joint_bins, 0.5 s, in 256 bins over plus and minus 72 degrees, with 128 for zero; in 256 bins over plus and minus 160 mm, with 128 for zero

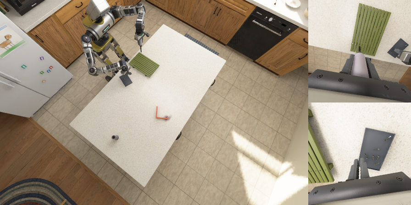R joints 63 45 -67 99 74 -93 50, 456 -198 65, 0 7 -100, 0 -100 -7, 6. L joints 107 23 -84 82 104 -104 59, 465 81 294, 0 0 -100, -7 -100 0, 34. Torso joints 349. Base. Camera 1066 -690 1364, -13 27 -95, 85 53 4

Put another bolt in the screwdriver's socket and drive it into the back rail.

124 128 124 124 122 132 114 19 128 128 128 128 128 128 128 55 128 128 128 128
